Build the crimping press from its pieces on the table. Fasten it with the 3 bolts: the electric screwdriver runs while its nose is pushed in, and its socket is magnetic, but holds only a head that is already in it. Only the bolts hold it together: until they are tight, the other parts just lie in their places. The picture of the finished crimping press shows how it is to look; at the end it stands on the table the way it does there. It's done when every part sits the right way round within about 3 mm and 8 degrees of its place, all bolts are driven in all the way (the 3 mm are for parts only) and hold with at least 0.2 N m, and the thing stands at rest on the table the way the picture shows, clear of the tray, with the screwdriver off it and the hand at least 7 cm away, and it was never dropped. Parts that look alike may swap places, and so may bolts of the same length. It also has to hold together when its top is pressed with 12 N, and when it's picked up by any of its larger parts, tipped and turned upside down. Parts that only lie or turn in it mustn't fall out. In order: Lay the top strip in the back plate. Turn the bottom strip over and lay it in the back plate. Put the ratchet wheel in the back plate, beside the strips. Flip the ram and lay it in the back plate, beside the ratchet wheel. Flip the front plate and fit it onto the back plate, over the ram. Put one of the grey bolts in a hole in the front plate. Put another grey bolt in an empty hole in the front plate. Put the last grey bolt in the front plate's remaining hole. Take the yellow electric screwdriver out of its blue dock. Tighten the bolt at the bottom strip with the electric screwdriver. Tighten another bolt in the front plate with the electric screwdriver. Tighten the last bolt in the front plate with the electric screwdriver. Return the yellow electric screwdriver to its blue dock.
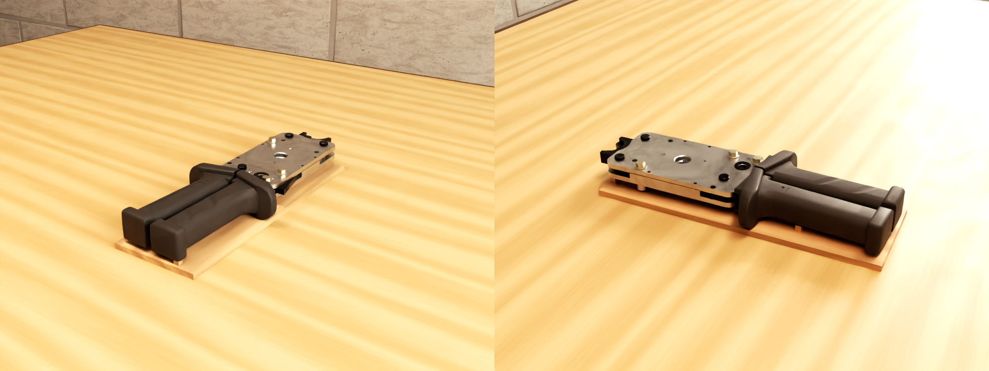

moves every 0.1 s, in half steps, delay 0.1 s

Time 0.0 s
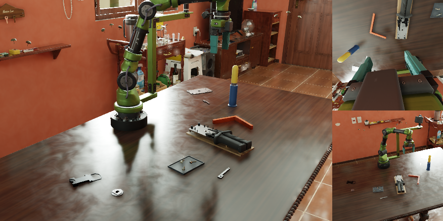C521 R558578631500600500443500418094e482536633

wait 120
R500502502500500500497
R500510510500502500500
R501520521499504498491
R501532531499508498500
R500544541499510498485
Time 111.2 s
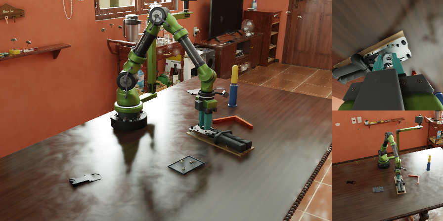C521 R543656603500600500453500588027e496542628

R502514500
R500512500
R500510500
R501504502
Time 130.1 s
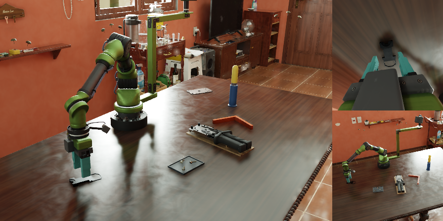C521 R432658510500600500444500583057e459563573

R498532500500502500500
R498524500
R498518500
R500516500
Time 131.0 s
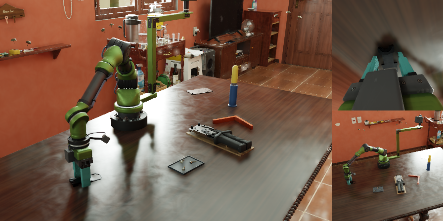C521 R432665510500600500444500583057e458566571

hold
R500500500500500500460
R500500500500500500467
hold
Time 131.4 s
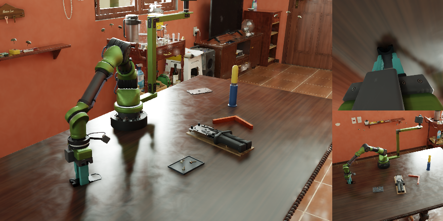C521 R432665510500600500444500583027e458566571

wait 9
R500492502
R501482502
R513482515
R524490535
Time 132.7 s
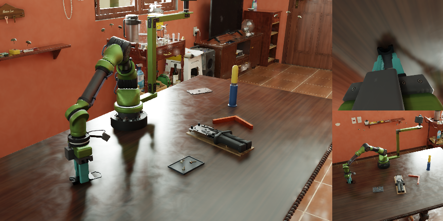C521 R432662511500600500444500583027e459565571

R535494552
R540498563
R542502562
R540502555
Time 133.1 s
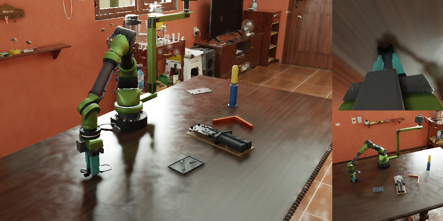C521 R441662524500600500444500583027e464555580

R532502545
R522504534
R513510522
R506514510500500500537
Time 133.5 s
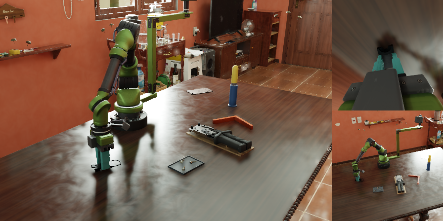C521 R447663532500600500444500583027e467551584

R501512502
hold
hold
hold
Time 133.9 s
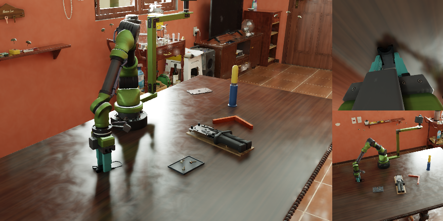C521 R447664533500600500444500583046e467552584

hold
hold
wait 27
R500496500
R502484500
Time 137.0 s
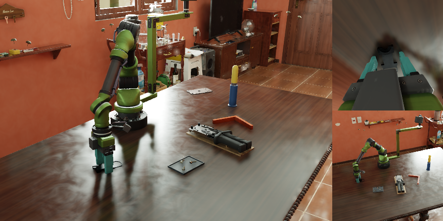C521 R447664533500600500444500583064e467552584

R500478500503500497503
R498484500507500489500
R497494497511500482497
R497500497516500477500
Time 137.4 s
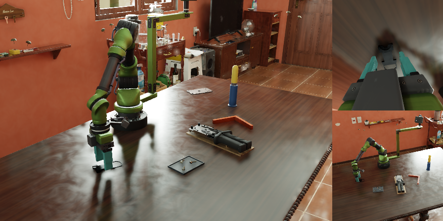C521 R447661532507600505444500583067e463552584

R495500497519500474500
R494500499520500470500e463534464
R492500498520500468497e473544460
R493500496520500470500e479550458
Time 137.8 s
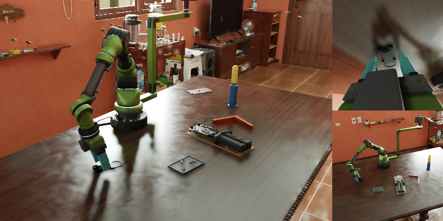C521 R445661532529594519444500583058e456559576

R493498494520500470500e479556458
R493498496520500468500e477560459
R493498496520500470500e474562463
R495496497517500473500e474556471
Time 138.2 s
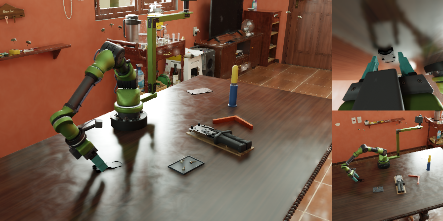C521 R444660531547583531444500583058e453569569

R497496497516500477503
R499498498513500482500e477542484
R499504498509500488500
R500512500504500491495e494528490
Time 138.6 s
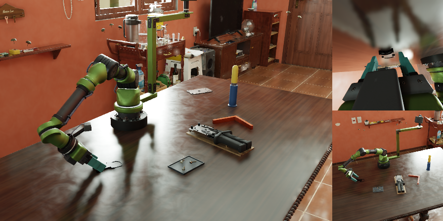C521 R443660530559570540444500583061e446581563

R500516500
hold
R500502500500500500505
hold
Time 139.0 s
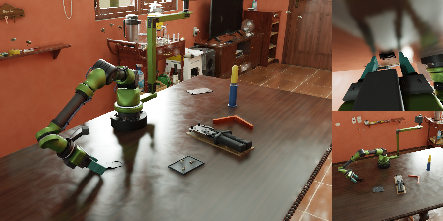C521 R443662530561568541444500583057e446584562

R500500500502500500495
hold
hold
hold
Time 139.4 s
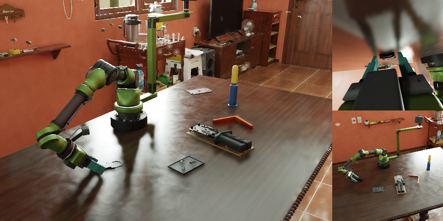C521 R443662530560568541444500583056e446584562

R500500502500500500495
hold
R500500500500500500495
hold
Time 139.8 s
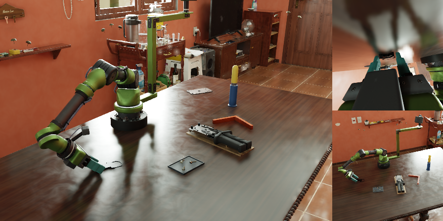C521 R443662530560568541444500583041e446584562

R500500500500500500495
hold
R500500500500500500495
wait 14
R500498500
R500488500e510496500
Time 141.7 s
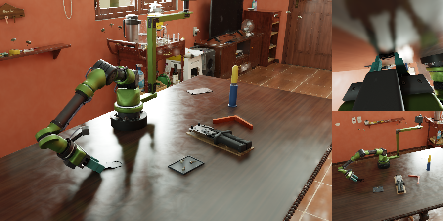C521 R443662530560568541444500583038e446584562

R500474500
R500458500
R500444500
R503430503497500505500
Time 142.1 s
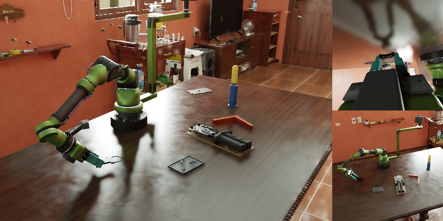C521 R443653530560568541444500583038e447579564

R509422504491498510500
R517442508485496519500
R522470510482494524500
R527486509481494528500
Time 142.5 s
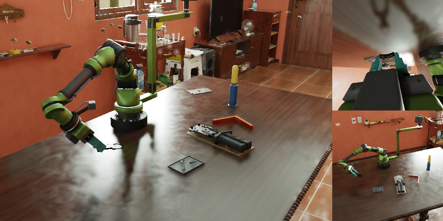C521 R446641532549580534442501581038e457565572

R525490508478494530500
R524492510478494530500
R524494510479494528500e563460553
R525494508479494528500
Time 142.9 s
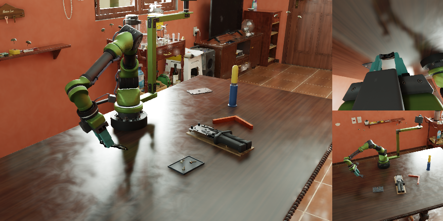C521 R452640534528593521438501579038e472554582

R525494508477494527500
R525494508477494527500
R525496508476494529500
R525498508476494529500
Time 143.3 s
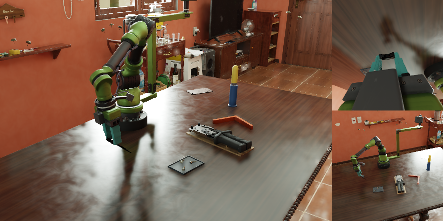C521 R457639536507600504434501575038e482546597

R525498508477494527500
R527498507477494527500
R529498507475494527500
R527498509475492527500
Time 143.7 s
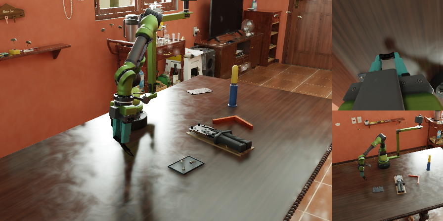C521 R463639537488599488431500573038e487543607

R525500508475494525500
R525502508475494525500
R527504509475494527500
R529506507475494527500
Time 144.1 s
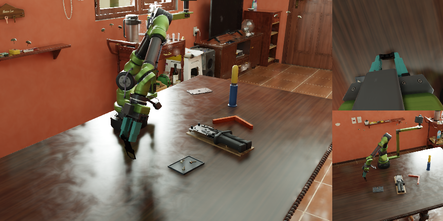C521 R469640539469589466427500568038e500546623

R529506507473494524500
R529506509473494524500
R529508509473494524500
R527508509474494522500
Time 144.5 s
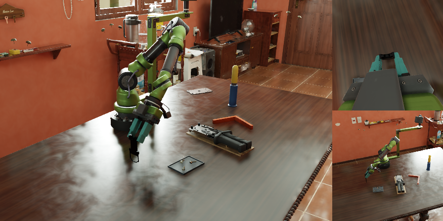C521 R475641541457575450424500565038e513555632

R525506506476494521500
R521506505479496518500
R519506507482496514500
R518506511489498510500
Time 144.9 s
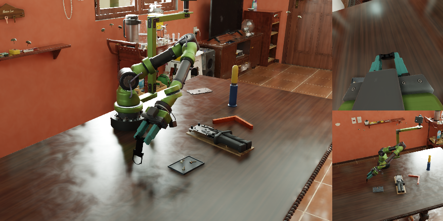C521 R480642542449558436422500563038e527574645

R517508516494500507500
R516510520
R517510523
R519510523503500497500
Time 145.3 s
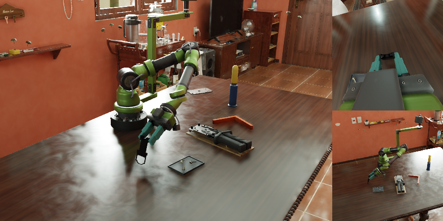C521 R484644547447553434422499562038e529584655

R517510523505500495500
R518512521510500492500
R516512520513500491500
R516514520517500488500
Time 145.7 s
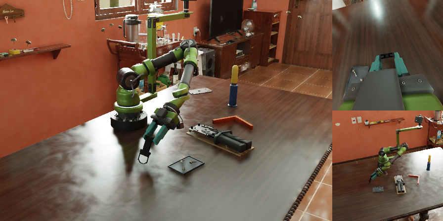C521 R488647551450559437422499562039e527580657

R515516522520500484500
R515518522525500481500
R514520520528500478500
R512520517529500476500
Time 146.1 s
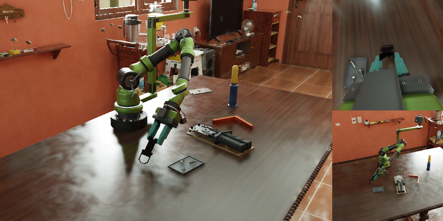C521 R491650555457573447421499562039e522570654

R512520517530500477500
R511522515530500477500
R511524515530500477500
R509524513530500477500
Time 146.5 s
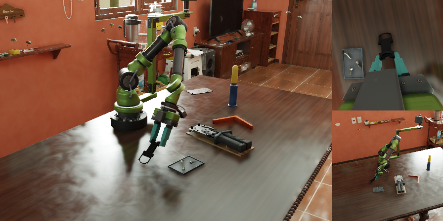C521 R494655560474591467421499561039e509551637

R508524510530502477500
R508524508530502477500
R507526506528500478500
R505524505523500481500
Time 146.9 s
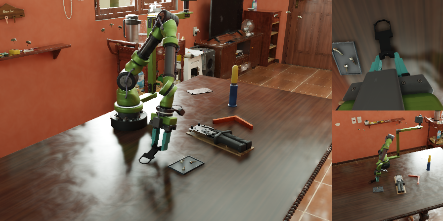C521 R496660562490599488421499562038e500546621

R503520505518500484500
R503516503514500487500
R502514500510500492517
hold
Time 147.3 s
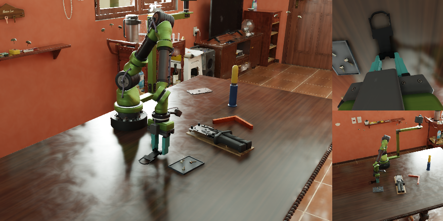C521 R496664562499600499421500561039e497547612

R500504500
R500502500500500498500
hold
hold
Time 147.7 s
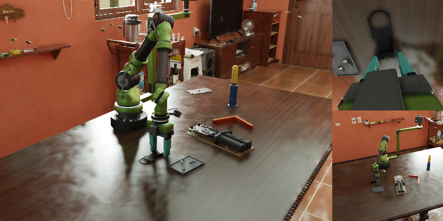C521 R496665562500600500421500561056e497547611

hold
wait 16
R500498500505500497500
R498498500508500494500
R497498497513500491500
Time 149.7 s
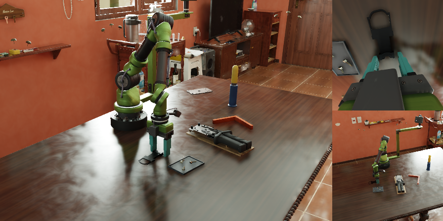C521 R496664562502600502421500562056e497547611

R497496495515500487500
R497494495518498486500
R497494495520498484500
R497494497520500486500
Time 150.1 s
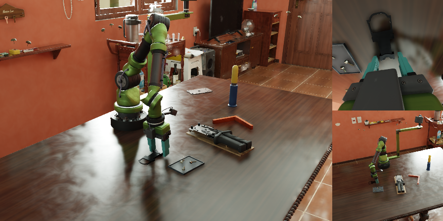C521 R496663561511598515421500561056e493547604

R497496497515500487500
R499498498511500490500
R498500500508500494500
hold
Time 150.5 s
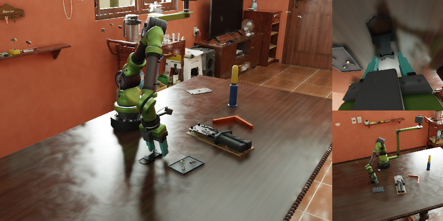C521 R495663561520595526421500561056e490550597

hold
R500498500500500500460
R500498500500500500460
R500500500500500500460
hold
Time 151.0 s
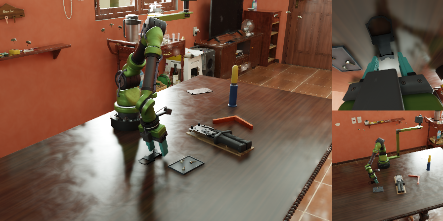C521 R495663561520594526421500561050e490550597

R500500500500500500460
R500500500500500502490
R500500500500500500490
R500500500500500500490
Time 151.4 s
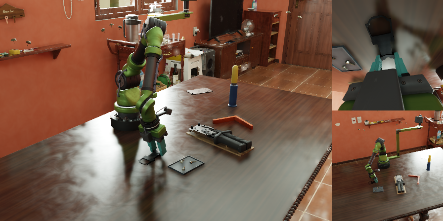C521 R495663561520595526421500561038e490550597

hold
hold
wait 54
R500492500
R502480500
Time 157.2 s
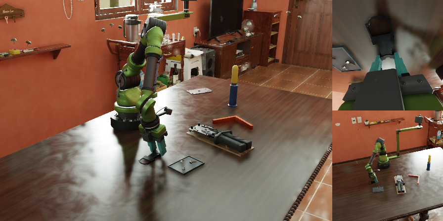C521 R495663561520595526421500561038e490550597

R507476506500494500500
R511482515500484500500
R515490522498476500500
R518492527498470501500
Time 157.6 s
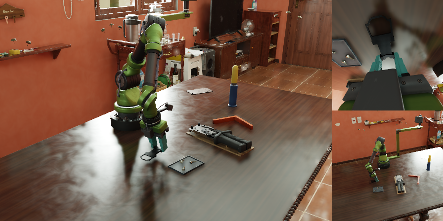C521 R497658563518595527416500554038e489547601

R521492530498466501500
R525494533500464500500
R525492533500464500500
R523490530498464501500e508492527
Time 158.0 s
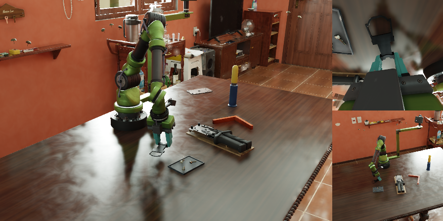C521 R501657569511595529406500534038e490545605

R523492530498464501500
R525492531498464500500
R523492530498464500500
R521494530500464500500
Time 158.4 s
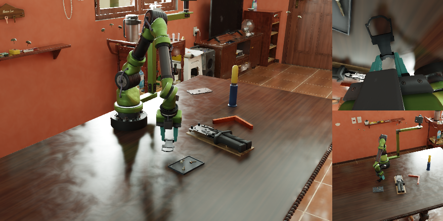C521 R506655576502596529400500507038e491544610

R523494532500464500500
R523494532498464500500
R523496532498464500500
R523496530498464500500
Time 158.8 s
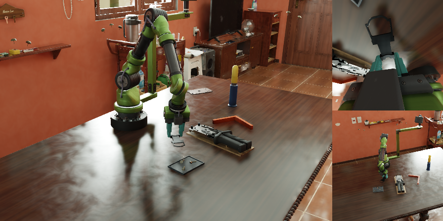C521 R512654584493596527403500475038e491542616

R523494530498464500500
R523492530499464498500
R524492529499464498500
R522492526498466500500
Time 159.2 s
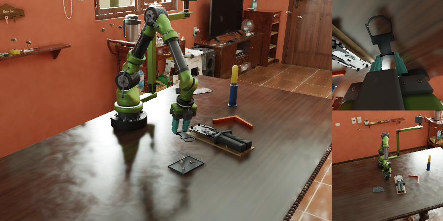C521 R516653590487596524412500453038e491541619

R519492523498470500500
R516494520500476500500
R513496515500482500500
R508498510500488500500
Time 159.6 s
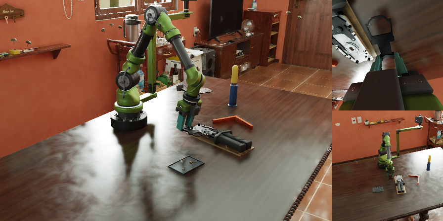C521 R521651595482597519426500432038e491541622

R505498505
R503500503500498500500
R502500500
hold
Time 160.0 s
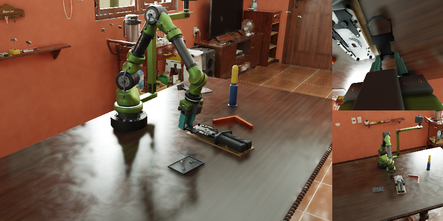C521 R522651596481597518429500429038e491541622

hold
hold
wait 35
R502500507
R506500518
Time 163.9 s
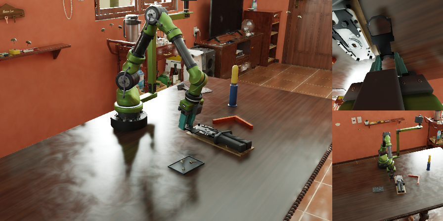C521 R522651596481597518429500429038e491541622

R510500533
R515500547
R519500556500500498500
R520502561
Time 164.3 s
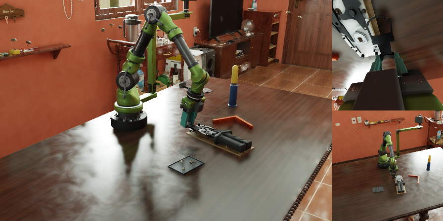C521 R525652606482597518429500429038e490540625

R519504558
R518504554500498498500
R515508539502500492500
R511514521505500489500
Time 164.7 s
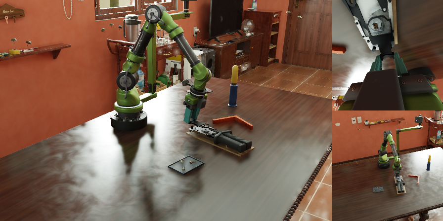C521 R529653618484597519430502429038e490540629

R506516508505500489500
R500514500503500488500
R500510500
R500508500
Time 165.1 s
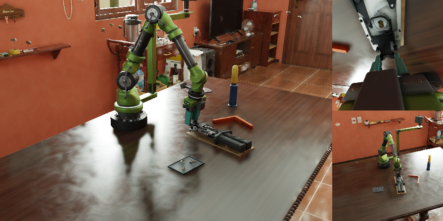C521 R530656619491597521430509429038e490540628

R500506500
R500506500
R500504498
R497502495
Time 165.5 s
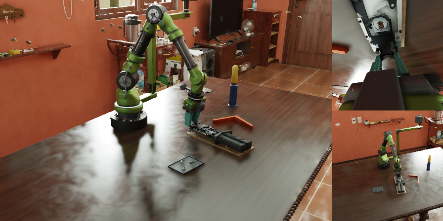C521 R530658619491597521430509429038e491540627

R499502498497500505500
R500504500492500515500
R503504497493500513500
R505502495497500505500
